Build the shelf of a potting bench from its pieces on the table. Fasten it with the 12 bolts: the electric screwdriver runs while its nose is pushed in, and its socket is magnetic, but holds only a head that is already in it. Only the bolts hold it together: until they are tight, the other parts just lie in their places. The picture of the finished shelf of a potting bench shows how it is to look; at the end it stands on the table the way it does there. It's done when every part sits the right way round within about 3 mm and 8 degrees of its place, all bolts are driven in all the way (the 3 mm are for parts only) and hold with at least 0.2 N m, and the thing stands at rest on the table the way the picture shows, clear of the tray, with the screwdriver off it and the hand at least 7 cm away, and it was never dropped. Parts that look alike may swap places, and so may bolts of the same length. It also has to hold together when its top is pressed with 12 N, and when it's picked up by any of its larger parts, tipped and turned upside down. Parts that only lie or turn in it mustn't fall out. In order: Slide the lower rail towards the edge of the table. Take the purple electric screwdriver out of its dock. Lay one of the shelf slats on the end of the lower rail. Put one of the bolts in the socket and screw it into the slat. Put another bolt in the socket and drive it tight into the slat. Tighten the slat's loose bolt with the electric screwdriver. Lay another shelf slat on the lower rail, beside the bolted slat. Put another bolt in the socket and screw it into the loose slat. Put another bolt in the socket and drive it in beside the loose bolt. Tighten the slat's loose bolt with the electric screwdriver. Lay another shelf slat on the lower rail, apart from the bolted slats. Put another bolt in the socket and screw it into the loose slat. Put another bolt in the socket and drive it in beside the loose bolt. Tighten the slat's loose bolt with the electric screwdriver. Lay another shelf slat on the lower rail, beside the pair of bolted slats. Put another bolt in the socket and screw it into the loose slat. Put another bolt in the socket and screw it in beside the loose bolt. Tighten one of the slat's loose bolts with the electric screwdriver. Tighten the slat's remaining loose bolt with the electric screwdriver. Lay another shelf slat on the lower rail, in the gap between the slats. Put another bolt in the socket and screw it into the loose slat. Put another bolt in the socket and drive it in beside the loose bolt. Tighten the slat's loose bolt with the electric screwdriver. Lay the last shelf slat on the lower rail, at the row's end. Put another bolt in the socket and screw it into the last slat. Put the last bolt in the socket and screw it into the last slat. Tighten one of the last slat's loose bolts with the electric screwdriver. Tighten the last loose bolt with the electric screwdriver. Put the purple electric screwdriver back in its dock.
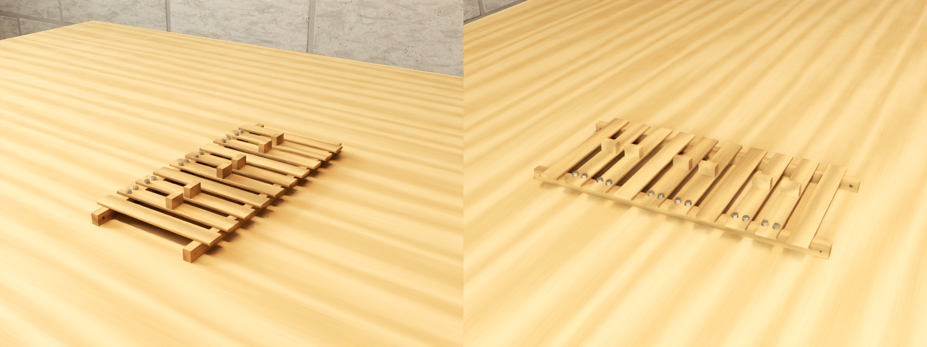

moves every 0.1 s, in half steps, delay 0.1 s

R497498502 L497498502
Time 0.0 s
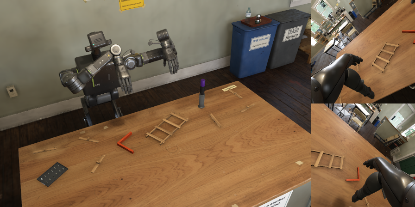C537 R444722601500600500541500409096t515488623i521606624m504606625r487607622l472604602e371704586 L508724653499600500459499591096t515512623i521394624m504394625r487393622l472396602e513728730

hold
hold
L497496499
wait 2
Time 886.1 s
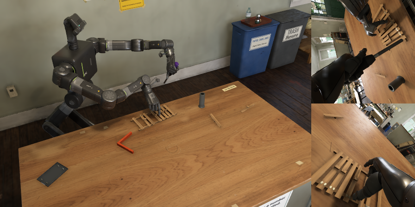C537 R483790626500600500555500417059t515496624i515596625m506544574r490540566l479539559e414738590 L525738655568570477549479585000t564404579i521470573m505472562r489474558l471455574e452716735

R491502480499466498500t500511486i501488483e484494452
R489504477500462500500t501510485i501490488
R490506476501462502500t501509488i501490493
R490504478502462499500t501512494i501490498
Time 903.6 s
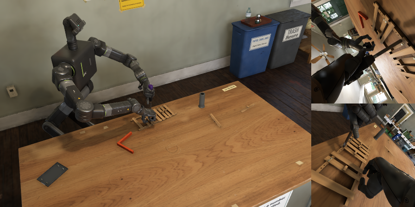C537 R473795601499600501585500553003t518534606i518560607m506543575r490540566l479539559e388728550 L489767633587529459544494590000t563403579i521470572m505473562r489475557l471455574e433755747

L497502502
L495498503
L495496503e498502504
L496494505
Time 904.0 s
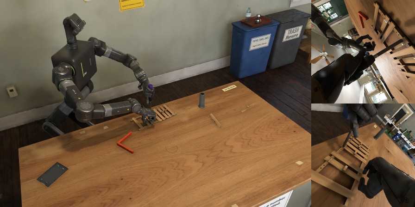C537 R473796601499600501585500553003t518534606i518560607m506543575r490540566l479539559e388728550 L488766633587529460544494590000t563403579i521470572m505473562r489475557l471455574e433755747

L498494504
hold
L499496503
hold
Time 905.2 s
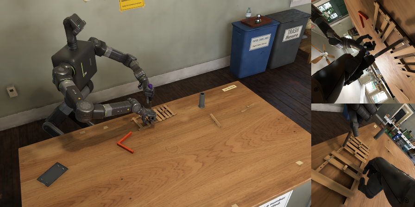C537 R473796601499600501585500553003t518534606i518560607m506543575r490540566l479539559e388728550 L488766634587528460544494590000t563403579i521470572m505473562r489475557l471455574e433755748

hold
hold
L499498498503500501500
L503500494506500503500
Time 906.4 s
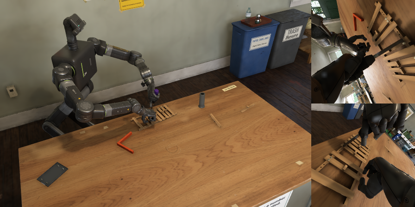C537 R473796601499600501585500553003t518534606i518560607m506543575r490540566l479539559e388728550 L495772625578555471547478586000t563403579i521470572m505473562r489475557l471455574e446742733

L516522477523500516500
L513516486516500512500
L504504495507500505500
L499488503
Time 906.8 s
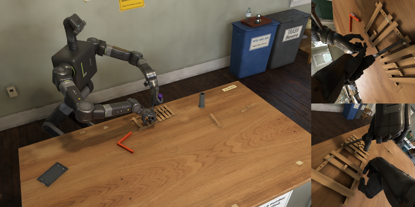C537 R473796600499600501585500553003t518534606i518560607m506543575r490540566l479539559e388728550 L498776620572567480549471582000t563403579i521470572m505473562r489475558l471455574e449736720

L493476511492500493500
L485466518483500487500
L477464527476500482500e491516568
L472464532472502479500
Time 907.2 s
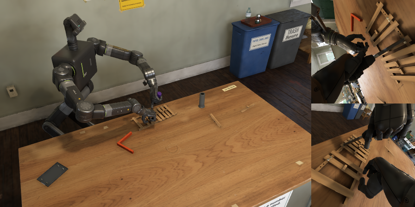C537 R473796601499600501585500553003t518534606i518560607m506543575r490540566l479539559e388728550 L497772622575562476548474584000t563403579i521470572m505473562r489475558l471455574e448737724

L475466537469502479500
L477472541469500479500
L481474543472500479500
L482478541472500479500
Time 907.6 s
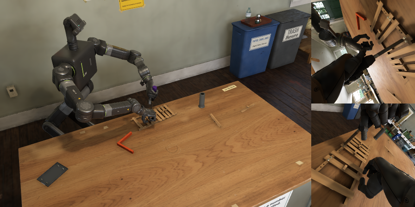C537 R473796601499600501585500553003t518534606i518560607m506543575r490540566l479539559e388728550 L493766629583544465545485588000t564403579i521470572m505473562r489475558l471455574e444743738

L485482534476500482500
L490488527483500487500
L494490517491500492500e484510521
hold
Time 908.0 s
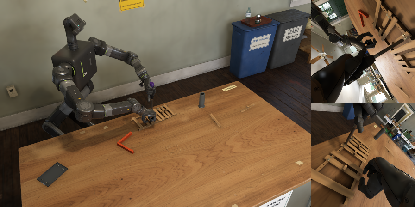C537 R473796601499600501585500553003t518534606i518560607m506543575r490540566l479539559e388728550 L491763635587529460544492590000t564403579i521470572m505473562r489475557l471455574e437750748

hold
hold
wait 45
L498498501
L496506500
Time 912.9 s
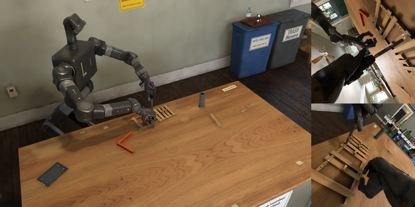C537 R473796601499600501585500553003t518534606i518560607m506543575r490540566l479539559e388728550 L491762635587527460544493590000t564403579i521470572m505473562r489475557l471455574e436750749

L495512499
L495512499
L499504498
L499500498
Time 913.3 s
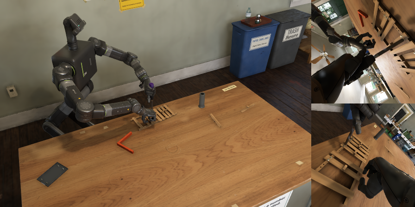C537 R473796601499600501585500553003t518534606i518560607m506543575r490540566l479539559e388728550 L490765635587527460544493590000t564403579i521470572m505473562r489475557l471455574e435752749

L501500497
L501502502
L500502504
L498500508
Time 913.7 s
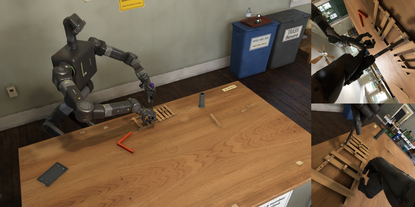C537 R473796601499600501585500553003t518534606i518560607m506543575r490540566l479539559e388728550 L491765635587528460544493590000t564403579i521470572m505473562r489475557l471455574e435752749

L495500507
L493500504
L493500500
L494500497
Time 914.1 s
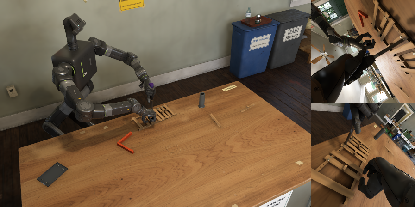C537 R473796601499600501585500553003t518534606i518560607m506543575r490540566l479539559e388728550 L490765635587528460544493590000t564403579i521470572m505473562r489475557l471455574e435752749

L498500497
L501500497
L502502499
L501500502
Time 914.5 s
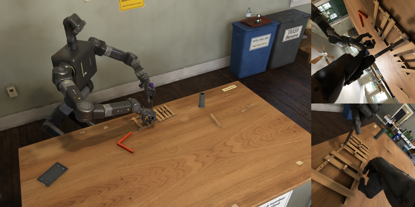C537 R473796601499600501585500553003t518534606i518560607m506543575r490540566l479539559e388728550 L490765635587528460544493590000t564403579i521471572m505473562r489475557l471455574e435752749

L499500505
hold
L496500505
L497500502e499500503
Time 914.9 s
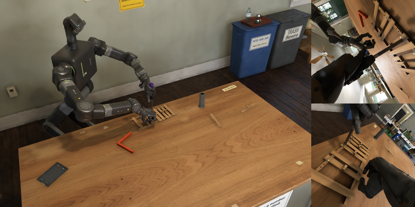C537 R473796601499600501585500553003t518534606i518560607m506543575r490540566l479539559e388728550 L490765635587528460544493590000t564403579i521470572m505473562r489475557l471455574e435752749

L498502501
L499508498
L501514497
L502518499
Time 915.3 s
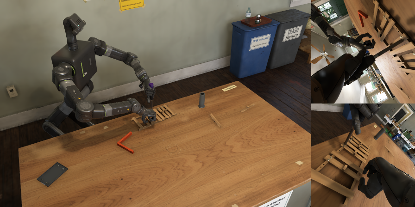C537 R473796601499600501585500553003t518534606i518560607m506543575r490540566l479539559e388728550 L490765635587528460544493590000t564403579i521470572m505473562r489475557l471455574e435752749

L502520499
L503522498
L505526497
L504522500m501499499
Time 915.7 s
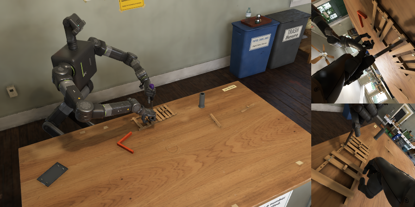C537 R473795601499600501585500553003t518534606i518560607m506543575r490540566l479539559e388728550 L491767634587529460544493590000t563403579i521471572m504473562r489475557l471455574e435752748

Le484526496
hold
hold
hold
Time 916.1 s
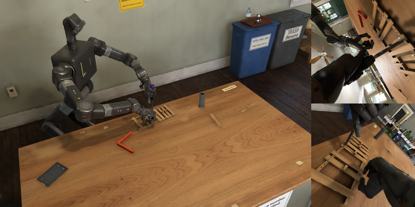C537 R473796601499600501585500553003t518534606i518560607m506543575r490540566l479539559e388728550 L491767634586530460544493589000t563403579i521471572m505473562r488475557l471455574e435753747

hold
hold
hold
hold
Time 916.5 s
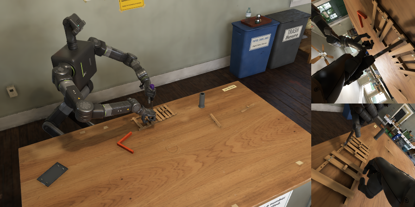C537 R473795601499600501585500553003t518534606i518560607m506543575r490540566l479539559e388728550 L491767634586530460544493589000t563403579i521471572m505473562r488475557l471455574e435753747

hold
hold
hold
hold
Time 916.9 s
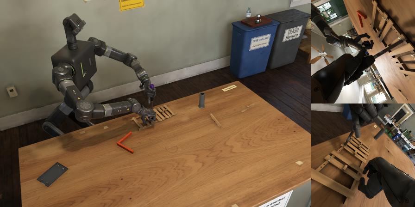C537 R473795601499600501585500553003t518534606i518560607m506543575r490540566l479539559e388728550 L491767634586530460544493589000t563403579i521471572m505473562r488475557l471455574e435753747

hold
hold
hold
hold
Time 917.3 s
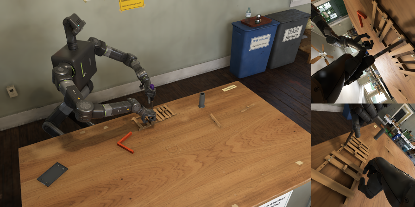C537 R473795601499600501585500553003t518534606i518560607m506543575r490540566l479539559e388728550 L491767634587530460544493590000t563403579i521471572m505473561r488475557l471455574e435753747

Li501500497
L501516502498500497500
hold
hold
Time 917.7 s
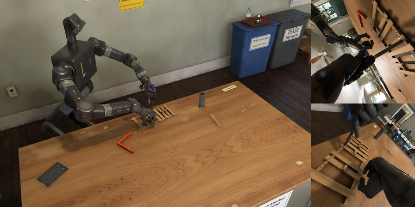C537 R473795601499600501585500553003t518534606i518560607m506543575r490540566l479539559e388728550 L491767634587530460544493590000t564403579i521471572m505473562r488475557l471455574e435754747

Li500500497
hold
hold
hold
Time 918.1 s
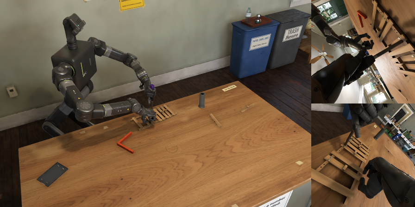C537 R473795601499600501585500553003t518534606i518560607m506543575r490540566l479539559e388728550 L491767634586530460544493590000t564403579i521471572m505473562r488475557l471455574e435754747

L502514503
L500510504
L498504504
L496500505
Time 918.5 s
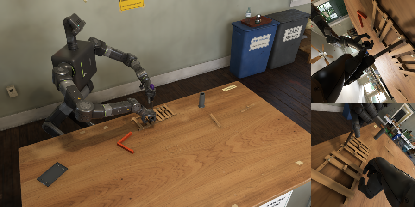C537 R473795601499600501585500553003t518534606i518560607m506543575r490540566l479539559e388728550 L491767634586530460544493590000t564403579i521471572m505473562r488475557l471455574e435753747

L495496503
L495496503
hold
L497498502
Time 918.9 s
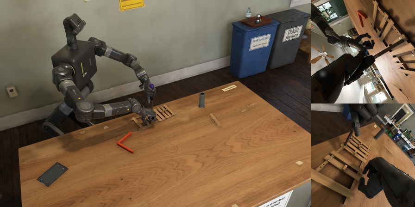C537 R473796601499600501585500553003t518534606i518560607m506543575r490540566l479539559e388728550 L490766634587529460544493590000t564403579i521471572m505473562r489475557l471455574e434754748

hold
hold
hold
hold
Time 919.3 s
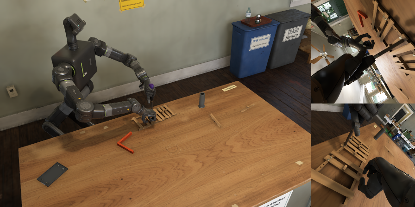C537 R473795601499600501585500553003t518534606i518560607m506543575r490540566l479539559e388728550 L490766635587528460544493590000t564403579i521471572m505473562r489475557l471455574e434755748

hold
hold
hold
hold
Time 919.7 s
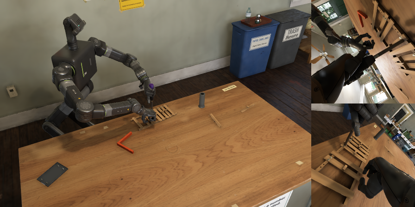C537 R473795601499600501585500553003t518534606i518560607m506543575r490540566l479539559e388728550 L490766635587528460544493590000t564403579i521471572m505473562r489475557l471455574e434755748

hold
hold
hold
L503502498502500503500
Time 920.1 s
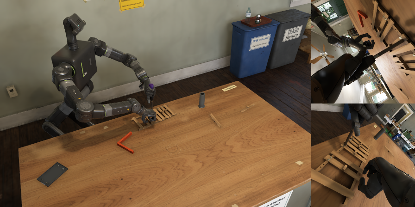C537 R473796601499600501585500553003t518534606i518560607m506543575r490540566l479539559e388728550 L490766635587528460544493590000t564403579i521471572m505473562r489475557l471455574e434755748

L508502493506500506500
L516506484512500514500e531468477
L524510477517500518500r500499497
L529514474522500522500
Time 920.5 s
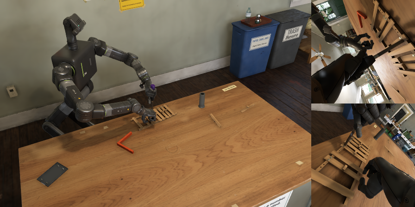C537 R473795601499600501585500553003t518534606i518560607m506543575r490540566l479539559e388728550 L493767632585536462544491589000t564403579i521471572m505473562r489475557l471455574e436752746

L529516474523500524500e541448451
L529520474524500525500
L529522474524500525500
L525524476523500524500
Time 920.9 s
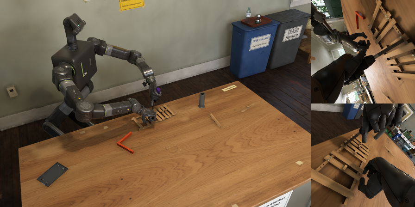C537 R473795601499600501585500553003t518534606i518560607m506543575r490540566l479539559e388728550 L498772627577556469546484587000t564403579i521471572m505473562r489475557l471455574e445742736

L522522478521500520500
L516518484516500516500
L508510491510500510500
L502496496505500504500
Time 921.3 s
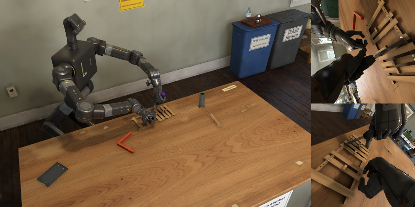C537 R473796601499600501585500553003t518534606i518560607m506543575r490540566l479539559e388728550 L502777624568570478549479585000t564403579i521471572m505473562r489475557l471455574e448736723

L497482499501500502500
L497466502
L498454501
L500458500
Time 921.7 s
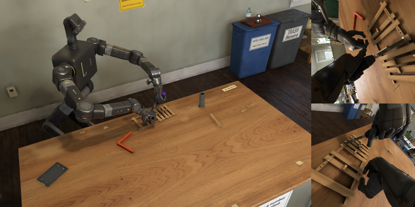C537 R473796601499600501585500553003t518534606i518560607m506543575r490540566l479539559e388728550 L502774623567571479549479585000t564403579i521471572m505473562r489475557l471455574e449734721

L500468500
L498480501
L498488501
hold
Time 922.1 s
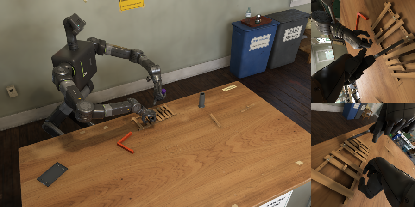C537 R473796601499600501585500553003t518534606i518560607m506543575r490540566l479539559e388728550 L502769623567571479549479585000t564403579i521471572m505473562r489475557l471455574e450732721

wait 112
R498492501
R498480501
R500460500
R500438500
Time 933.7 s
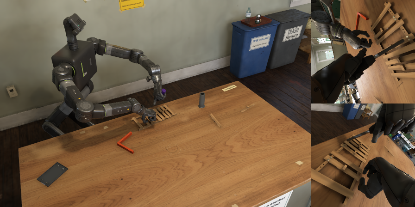C537 R473794601499600501585500553003t518534606i518560607m506543575r490540566l479539559e388727550 L502769623567571479549479585000t564403579i521471572m505473562r489475557l471455574e450732721

R499424498500498500500e498462489
R497418499
R498426501
R499444503
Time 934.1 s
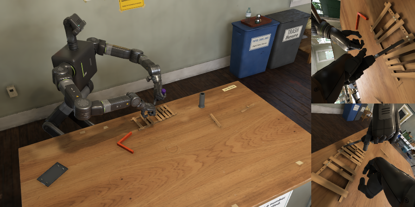C537 R473781600500600501585500553003t518534606i518560607m506543575r490540566l479539559e387721548 L502769623567571479549479585000t564403579i521471572m505473562r489475557l471455574e450732721

R499464503
hold
hold
hold
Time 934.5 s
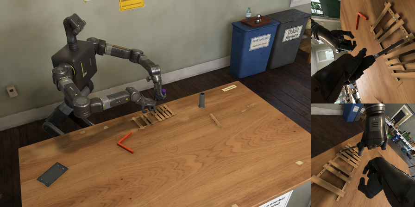C537 R473773600499600501584500554003t518534606i518560607m506543575r490540566l479539559e387718547 L502769623567571479549479585000t564403579i521471572m505473562r489475557l471455574e450732721

hold
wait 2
B503502501
B509507503
R502498503 B518513505
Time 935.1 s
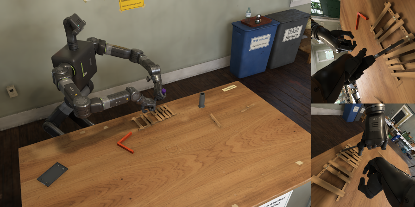C537 R474773600500600501584500554003t518534606i518560607m506543575r490540566l479539559e388718547 L503769623568571479549479585000t564403579i521471572m505473562r489475557l471455574e450732721

B526519507
B534525509
B540530511
B545534513
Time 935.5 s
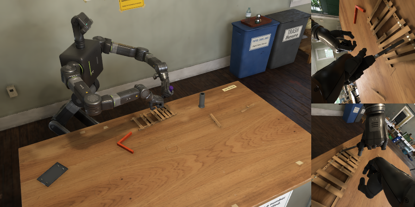C537 R489774609499600501583500556003t518534606i518560607m506543575r490540566l479539559e402718553 L518769632568571480547479586000t564403579i521471572m505473562r489475557l471455574e461732728

B550538515
B554541516
B556543516
B557543516
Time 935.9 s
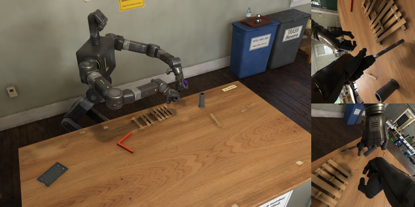C537 R516774625499600501581500559003t518534606i518560607m506543575r490540566l479539559e430718565 L544769649569571483543479588000t564403579i521471572m505473562r489475557l471455574e482732742

B557543517
B556542517
B553540515
B549537514
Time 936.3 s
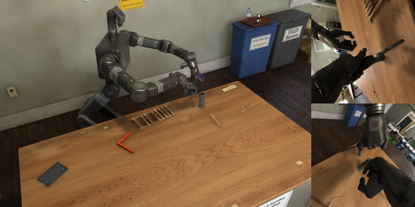C537 R546774644499600501578500563003t518534606i518560607m506543575r490540566l479539559e463718579 L573769670569571486539479590000t564403579i521471572m505473562r489475557l471455574e506732759

B545534513
B540530512
B533525509
B526519507
